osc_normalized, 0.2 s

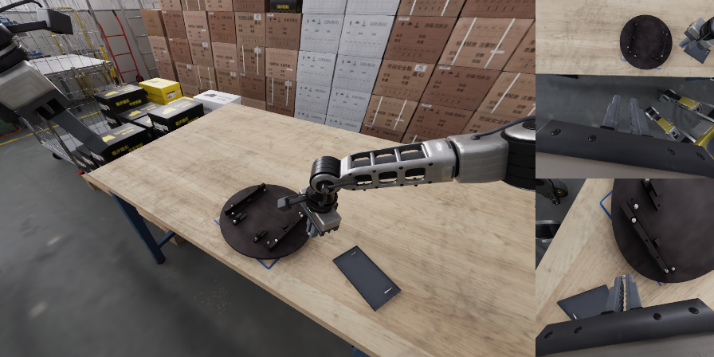R 432 -213 92, 7 -3 -100, 98 16 7, 6. L 474 186 395, 19 -27 -94, -83 -56 0, 17. Base. Head -13 40. Camera 123 -19 567, 75 -17 -64, -22 -97 0

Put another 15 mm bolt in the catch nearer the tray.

[0.114, 0.143, 0.017, 0.205, 0.041, -0.013, 1.00, 0.000, 0.000, 0.000, 0.000, 0.000, 0.000, 0.70, 0.000, 0.000, 0.000, 0.000, 0.000]
